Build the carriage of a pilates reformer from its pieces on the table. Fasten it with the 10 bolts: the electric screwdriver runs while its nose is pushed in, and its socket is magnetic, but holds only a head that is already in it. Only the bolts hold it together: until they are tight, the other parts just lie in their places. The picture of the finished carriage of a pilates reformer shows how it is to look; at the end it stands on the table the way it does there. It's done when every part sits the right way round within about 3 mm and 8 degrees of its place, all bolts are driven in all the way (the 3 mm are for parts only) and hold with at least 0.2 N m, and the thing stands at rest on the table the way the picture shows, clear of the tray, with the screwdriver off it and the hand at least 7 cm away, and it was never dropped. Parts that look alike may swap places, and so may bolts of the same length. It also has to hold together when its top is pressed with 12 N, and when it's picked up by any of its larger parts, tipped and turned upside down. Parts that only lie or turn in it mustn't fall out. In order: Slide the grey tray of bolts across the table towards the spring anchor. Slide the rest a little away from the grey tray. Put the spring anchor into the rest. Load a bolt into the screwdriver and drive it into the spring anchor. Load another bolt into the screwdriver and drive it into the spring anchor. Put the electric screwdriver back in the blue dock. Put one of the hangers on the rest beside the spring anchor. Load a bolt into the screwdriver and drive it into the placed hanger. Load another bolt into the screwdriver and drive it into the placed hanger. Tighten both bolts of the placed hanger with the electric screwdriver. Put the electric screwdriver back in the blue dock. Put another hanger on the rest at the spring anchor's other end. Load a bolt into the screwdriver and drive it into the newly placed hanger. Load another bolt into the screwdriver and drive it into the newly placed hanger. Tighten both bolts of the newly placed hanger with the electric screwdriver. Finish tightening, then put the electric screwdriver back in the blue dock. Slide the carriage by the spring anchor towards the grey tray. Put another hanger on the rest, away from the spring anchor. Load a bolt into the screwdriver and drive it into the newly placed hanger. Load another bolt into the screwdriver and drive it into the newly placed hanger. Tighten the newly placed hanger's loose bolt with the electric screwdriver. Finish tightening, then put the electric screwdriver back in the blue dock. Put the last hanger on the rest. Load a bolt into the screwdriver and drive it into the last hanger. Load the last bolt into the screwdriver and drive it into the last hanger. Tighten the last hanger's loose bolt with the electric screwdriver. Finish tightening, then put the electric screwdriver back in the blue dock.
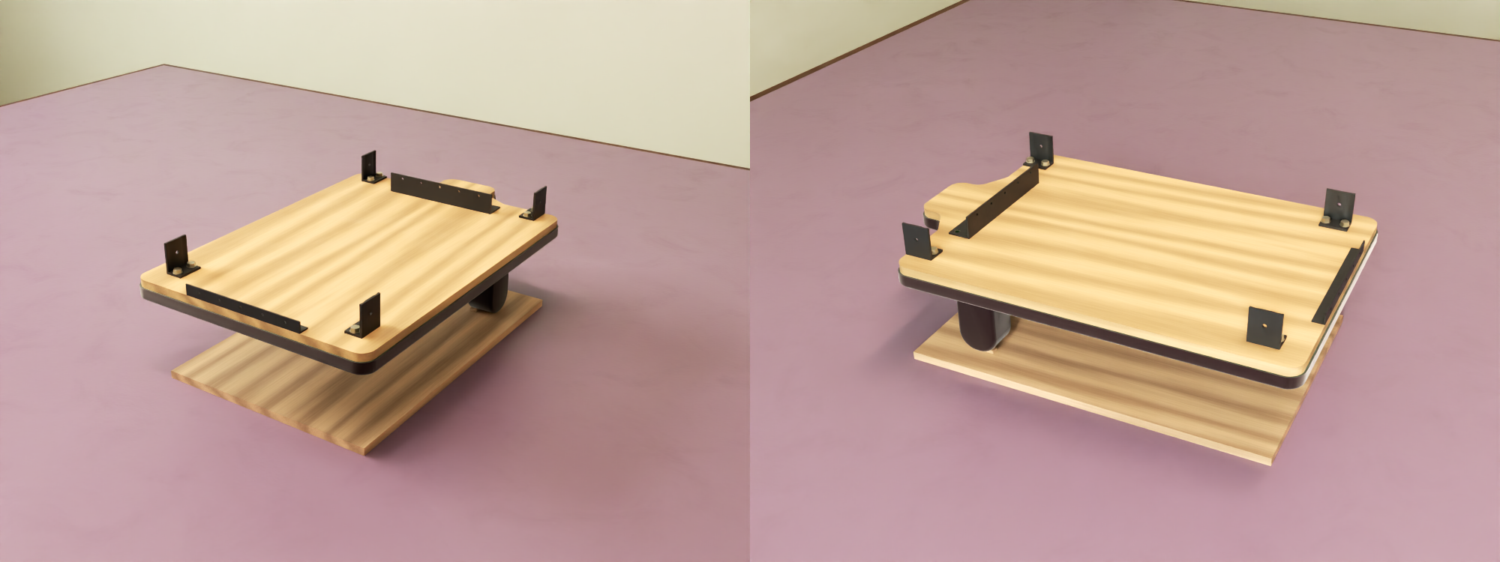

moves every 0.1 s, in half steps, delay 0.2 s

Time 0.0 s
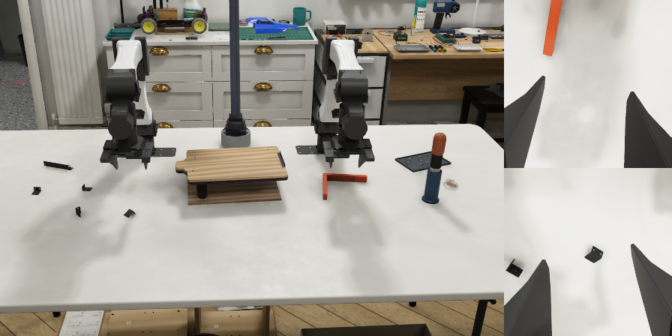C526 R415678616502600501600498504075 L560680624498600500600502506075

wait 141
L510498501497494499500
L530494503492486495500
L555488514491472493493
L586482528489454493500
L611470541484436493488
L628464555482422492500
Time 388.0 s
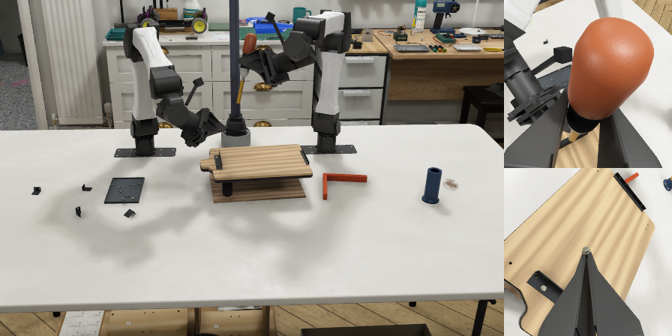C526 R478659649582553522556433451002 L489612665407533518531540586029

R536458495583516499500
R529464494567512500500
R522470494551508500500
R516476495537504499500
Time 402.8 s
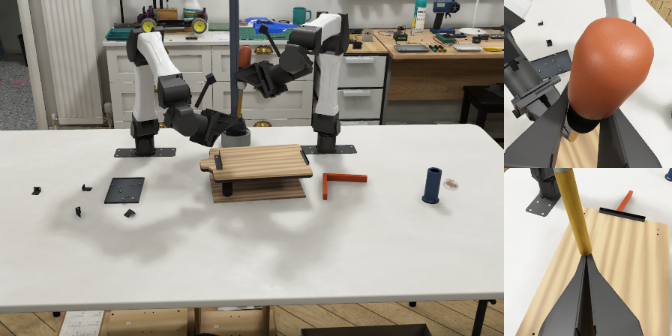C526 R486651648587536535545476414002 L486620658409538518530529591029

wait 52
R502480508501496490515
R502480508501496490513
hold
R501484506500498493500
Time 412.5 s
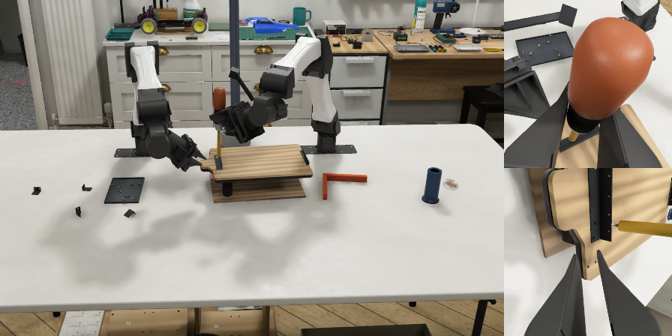C526 R463676627576562520557422524018 L470643638414540533538507592029

hold
hold
hold
hold
L491468505502506515500
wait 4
R490512492
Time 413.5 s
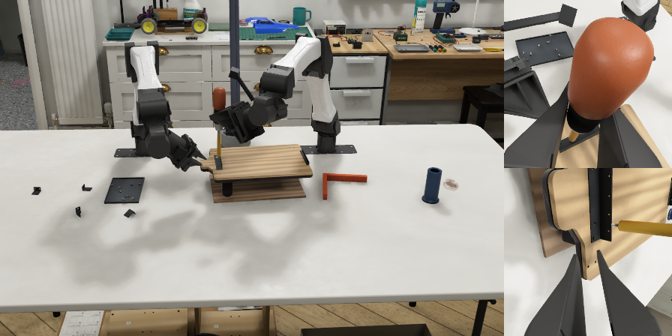C526 R463676627576562520557422524018 L470643638414540533538507592029

hold
hold
hold
hold
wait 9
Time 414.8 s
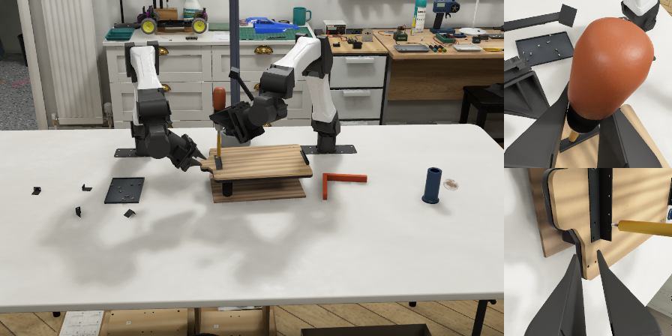C526 R463676627576562520557422524018 L470643638414540533538507592029

hold
hold
hold
hold
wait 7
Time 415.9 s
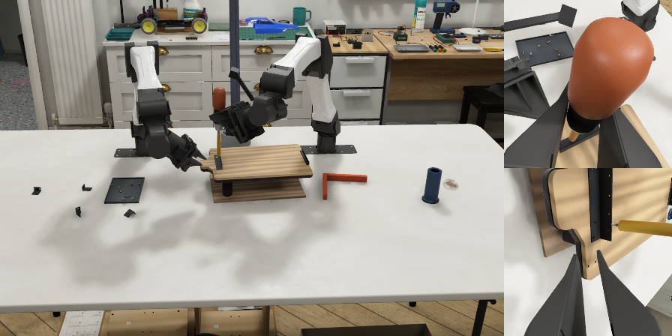C526 R463676627576562520557422524018 L470643638414540533538507592029

hold
R494506501499502505500 L494470501
R500494516496504509500 L496472500504504514500
R503484536494514517500 L496474498504502514500
R501476557493526527500 L496472498
R499466568487540533500
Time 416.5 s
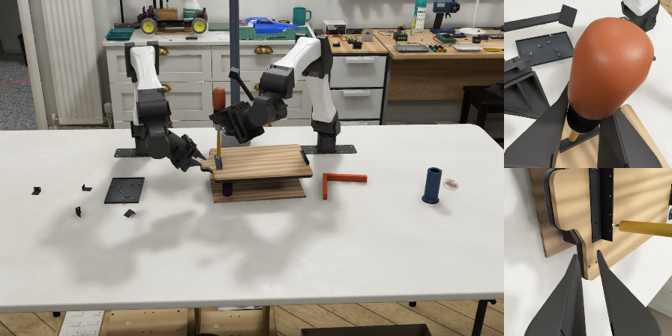C526 R463677628575563520559423523018 L470643638414540533538507592029

R499466568482556536500 L493472497
R492482561483570534500 L493476497
R486502548484584528500 L492482495506502515500
R483516534483592519500 L491490493508502514500
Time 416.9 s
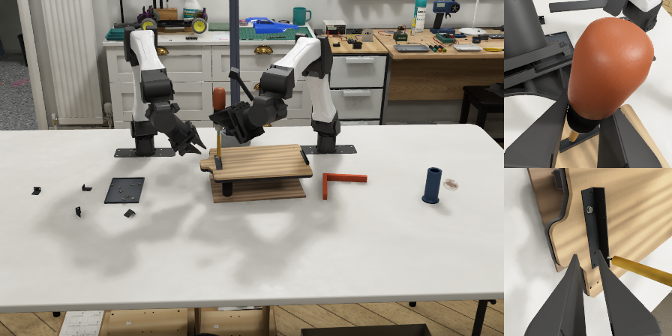C526 R462671642567574505572433516018 L470643637414540533538507592029

R482522517482596508500 L490498492510502513500
R483520503480596498500 L490504492511502510500
R486514488479590489500 L490506492512502509500
R488508477481578483500 L490504492
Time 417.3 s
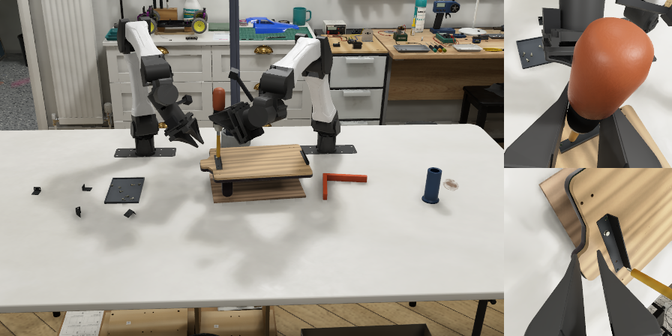C526 R459674652558578477579439492018 L469644637414540533538506592029

R492502470484564481500 L491500493
R496498470486546485500 L491494493509502511500
R498494473491532489500
hold
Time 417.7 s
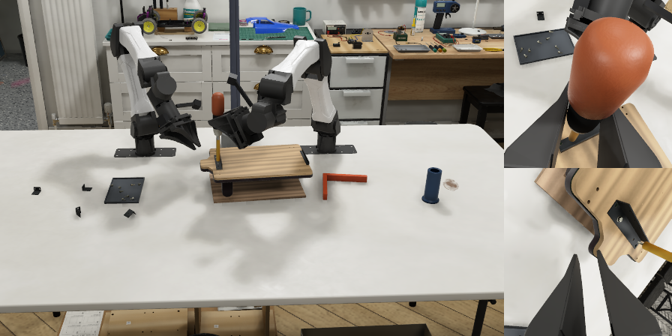C526 R457676653553573457571434475018 L469647636415540534538503592029

hold
hold
hold
hold
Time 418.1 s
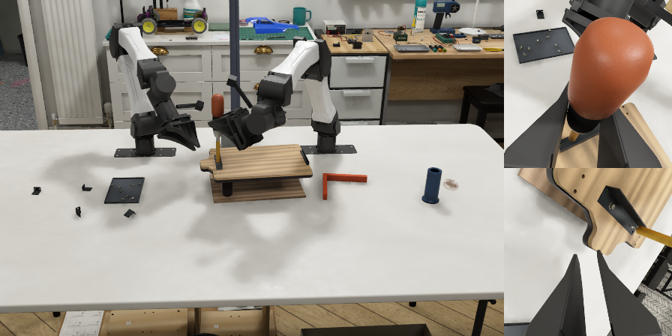C526 R457676650551571451566432470018 L469647636415540534538502592029

hold
hold
hold
hold
hold
hold
hold
hold
hold
hold
hold
hold
hold
hold
hold
hold
hold
R501500497
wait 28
L496482498
L496484498503502510500
L496486498
L496490498
L495494496505502509500
L493500497507502508500
L492502495
hold
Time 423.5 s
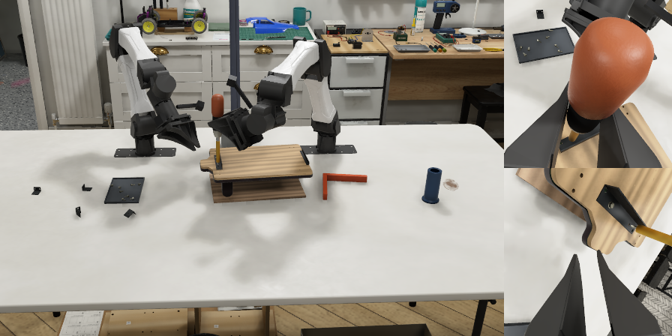C526 R457676650551571451566432469018 L469648636415540534538502592029

hold
hold
hold
hold
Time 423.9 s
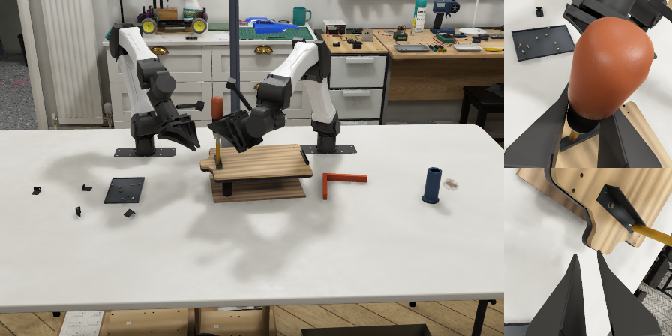C526 R457676650551571451566432469018 L469649635415540535538501592029

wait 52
R500498500498498501500 L496482500
R498498504502490503500 L498472504502502511500
R495502515506478506500 L498468504
R493506527511464510500 L499466503
R493504539514448512500
R494496545516432511500 L497468502502500511500
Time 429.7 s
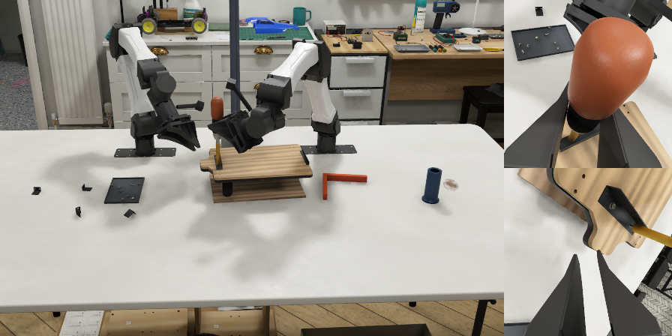C526 R457676651551572453568433471018 L469649635415540535538501592029

R498484536517420506500 L496474500503500510500
R505472520517414497500 L495486499503502510500
R512464493516414488500 L495492496505502509500
R518462464515416477500 L495494496
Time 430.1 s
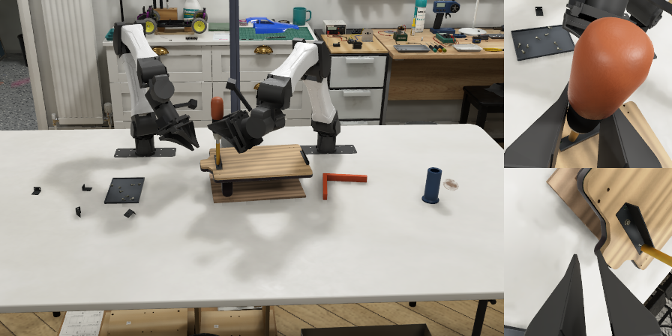C526 R456677653555578469577439482018 L469649635415540535538500593029

R523468433512422470500 L494496494
R527482408509430464500 L492494495505502509500
R526496403508442463500 L493494497
R523510410505452462500 L495496496504502507500
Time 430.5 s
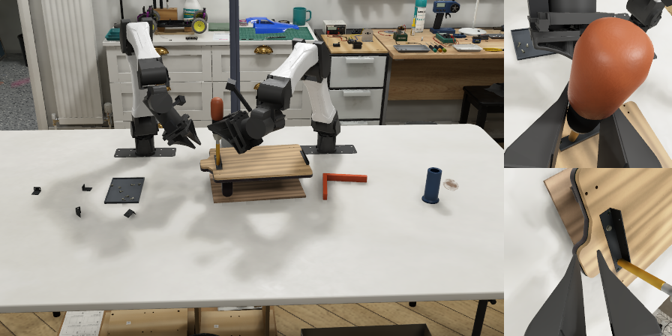C526 R458673646564577496577436504018 L469650635415540535538500593029

R516516430504464467500 L495498496
R510516454504474472500 L495498496503502505500
R506508475 L496490498502502508500
R505500488 L496478500501502509500
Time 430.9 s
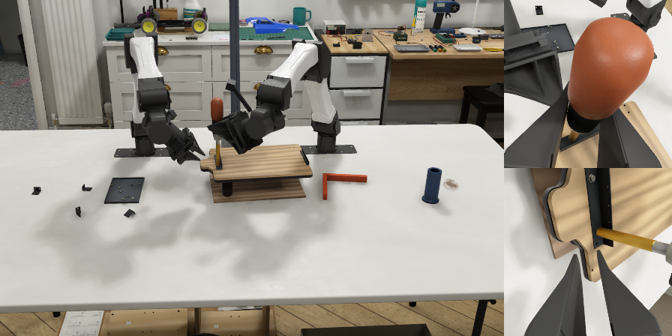C526 R462676628573566515563425520018 L469650635415540535538500593029

L497472502500502512500
R502494496502496492500
hold
hold
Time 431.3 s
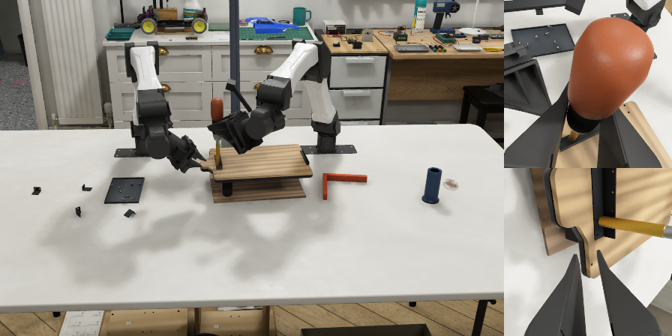C526 R463676626576562519558422523018 L469650635415540535538500593029

hold
R500502496
hold
hold
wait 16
